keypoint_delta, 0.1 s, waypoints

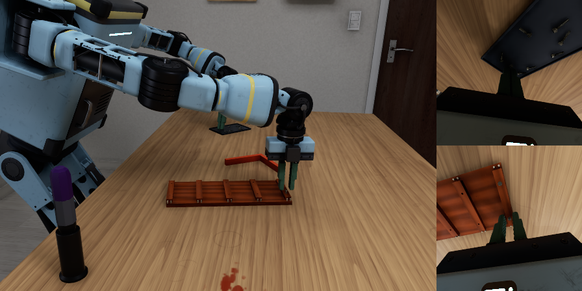R 177 392 851, -1 100 0, 100 1 5, 15. L 16 408 1437, -12 94 -32, 93 -1 -38, 2. Base. Camera 431, 0 32 95, 100 -1 0

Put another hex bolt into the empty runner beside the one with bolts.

R485471523503501499503500499 L500475474497494489510498493
